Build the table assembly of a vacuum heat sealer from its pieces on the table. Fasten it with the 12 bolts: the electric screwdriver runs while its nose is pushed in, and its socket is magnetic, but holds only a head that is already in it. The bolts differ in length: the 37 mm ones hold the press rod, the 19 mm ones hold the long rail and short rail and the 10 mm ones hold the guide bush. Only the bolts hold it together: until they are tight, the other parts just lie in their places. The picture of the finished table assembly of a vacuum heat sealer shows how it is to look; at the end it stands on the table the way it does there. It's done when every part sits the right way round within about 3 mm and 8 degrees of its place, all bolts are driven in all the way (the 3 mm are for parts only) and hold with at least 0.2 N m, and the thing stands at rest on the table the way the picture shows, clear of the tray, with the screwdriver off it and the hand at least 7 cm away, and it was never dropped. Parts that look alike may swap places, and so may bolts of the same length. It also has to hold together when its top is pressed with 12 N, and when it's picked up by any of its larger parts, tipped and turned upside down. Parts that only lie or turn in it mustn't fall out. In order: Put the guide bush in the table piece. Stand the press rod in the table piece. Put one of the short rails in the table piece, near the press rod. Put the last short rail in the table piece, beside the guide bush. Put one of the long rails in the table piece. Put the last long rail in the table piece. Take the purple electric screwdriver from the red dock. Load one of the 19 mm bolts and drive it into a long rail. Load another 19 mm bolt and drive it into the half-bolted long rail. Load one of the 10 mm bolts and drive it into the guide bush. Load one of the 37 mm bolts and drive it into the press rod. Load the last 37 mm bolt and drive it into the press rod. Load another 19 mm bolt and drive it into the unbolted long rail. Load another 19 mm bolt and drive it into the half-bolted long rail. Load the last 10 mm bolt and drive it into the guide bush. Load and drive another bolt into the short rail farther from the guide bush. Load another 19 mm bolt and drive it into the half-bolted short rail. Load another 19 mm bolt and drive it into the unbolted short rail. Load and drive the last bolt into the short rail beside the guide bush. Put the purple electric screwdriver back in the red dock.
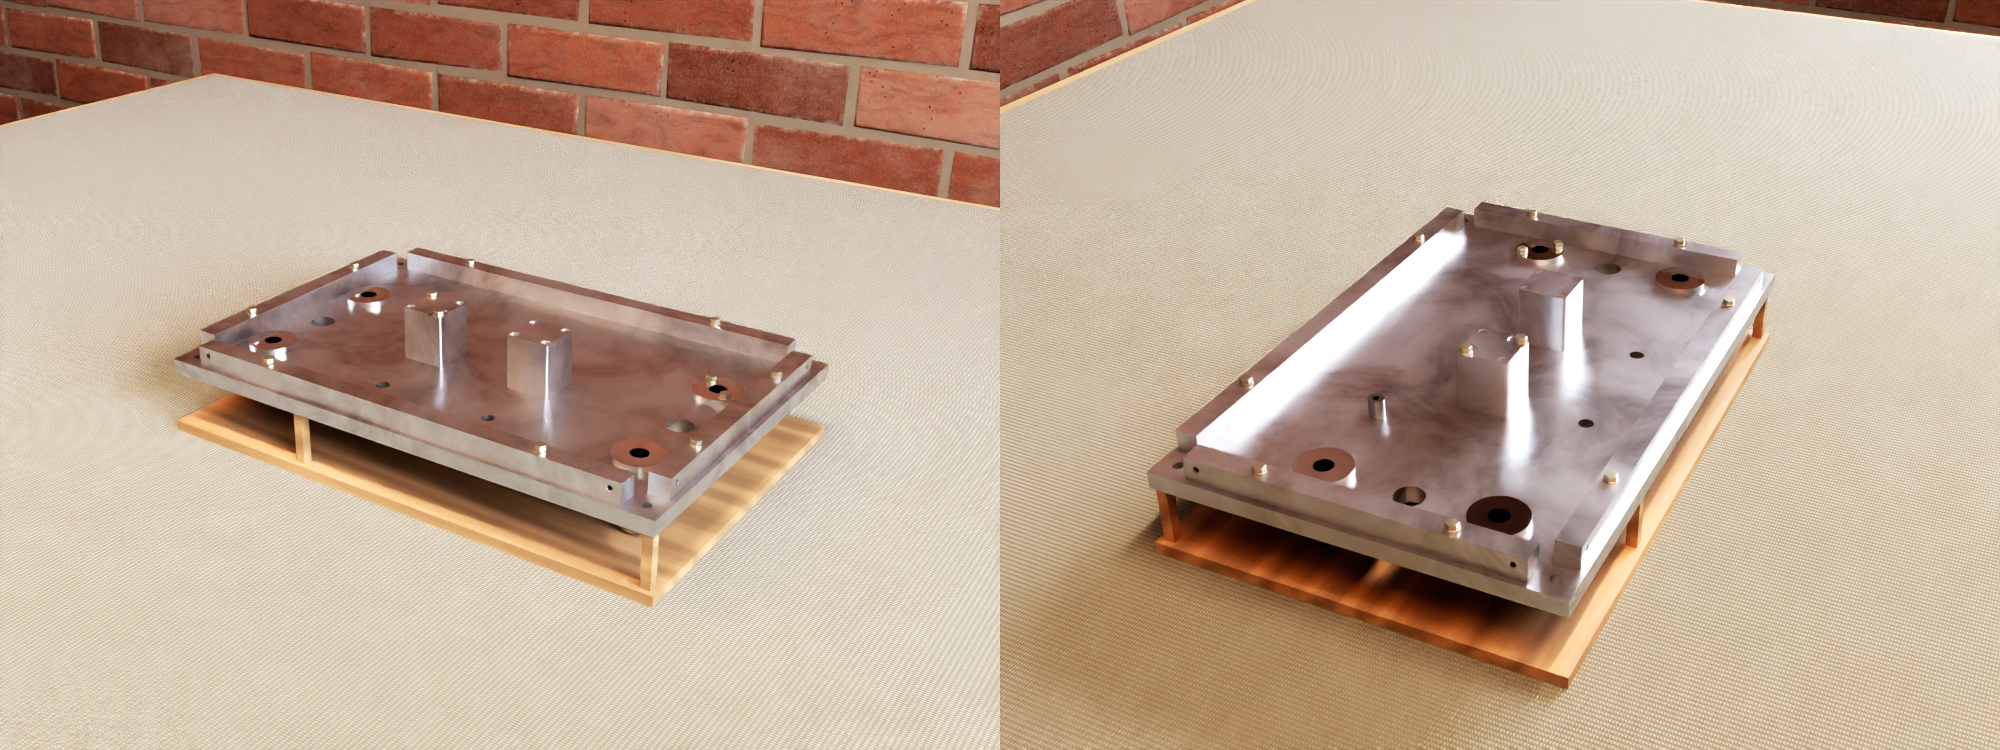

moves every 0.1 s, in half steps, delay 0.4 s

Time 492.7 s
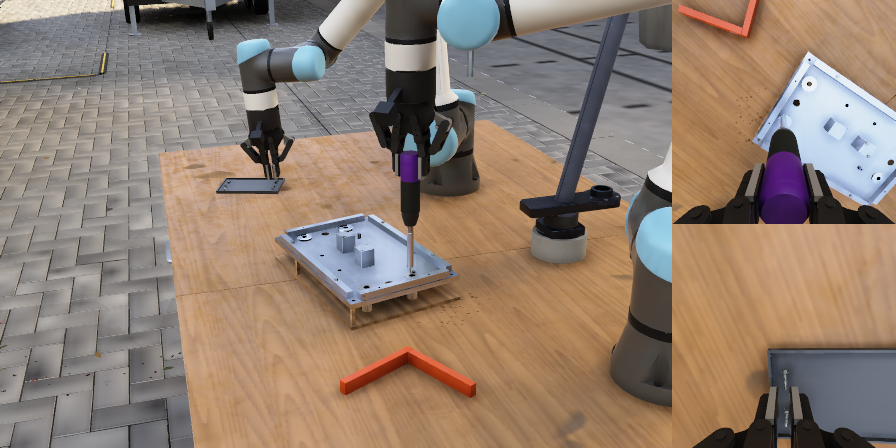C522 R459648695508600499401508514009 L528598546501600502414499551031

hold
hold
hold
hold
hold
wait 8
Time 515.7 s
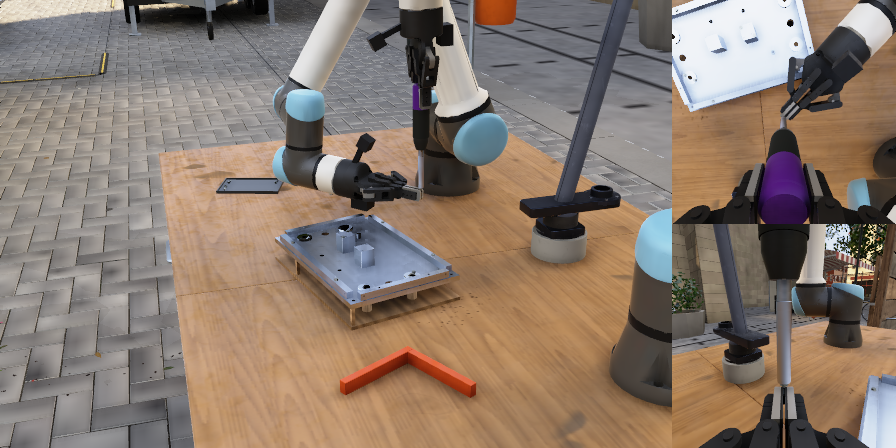C522 R535630604586506449449500414001 L538584603502600501481500598031

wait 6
L500502500500488500500
L500504500500466500500
L502504500500450502500
L502502502500440502500
L499500504502436502500
L496498503502436500500
L500498498500514500500
hold
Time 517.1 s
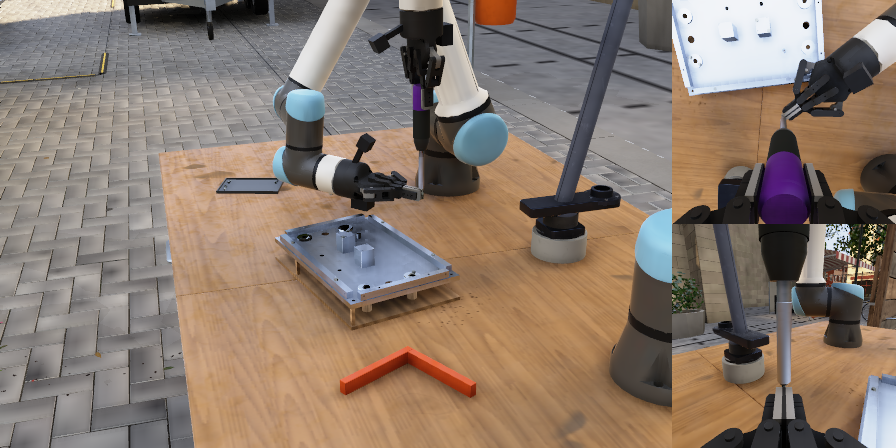C522 R535630604586506449448500414000 L538585603502600501460500592031

L502498500
hold
hold
hold
hold
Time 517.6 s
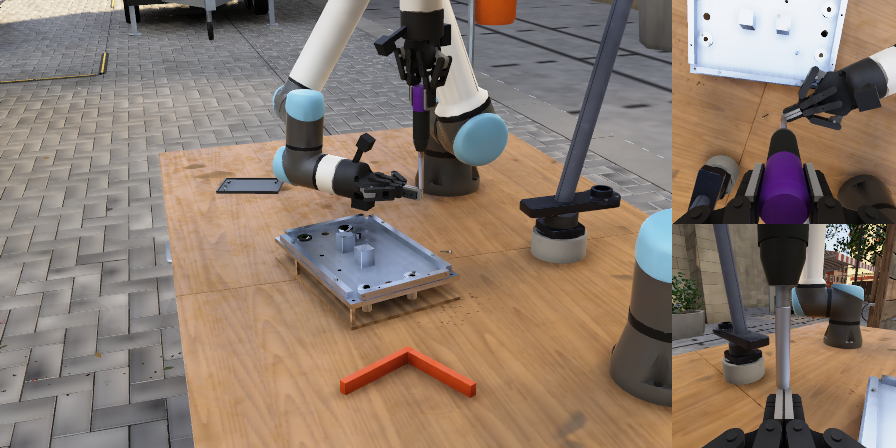C522 R535630604586505449449500414000 L538585603501600502444499583031

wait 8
L500496500
L500494500
L500490500
L500484500
L500478500
L500470500
L500462500
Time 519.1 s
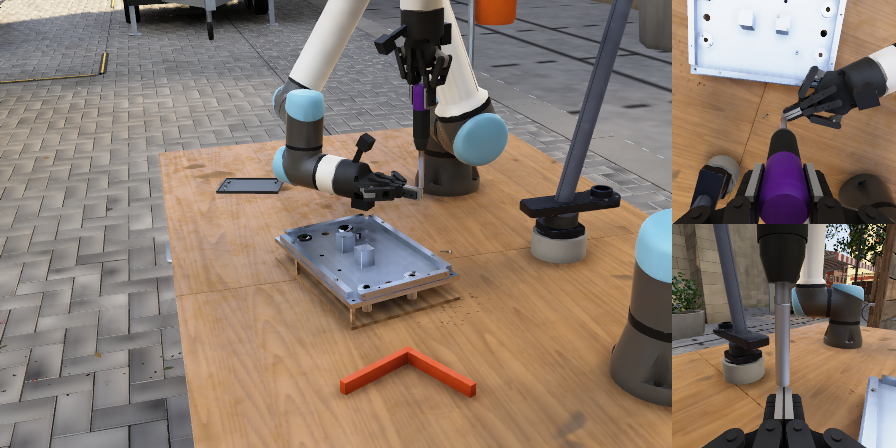C522 R535630604586505449449500414000 L538584603501600502444499583031

L500458500
L500458500
L500464500
L498476500
L498484500
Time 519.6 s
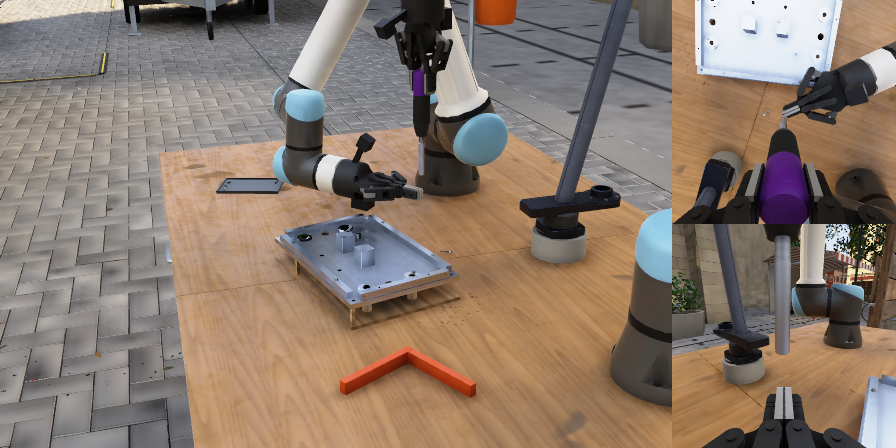C522 R535630604586505449449500414000 L538577603501600502444499583031

hold
hold
hold
hold
hold
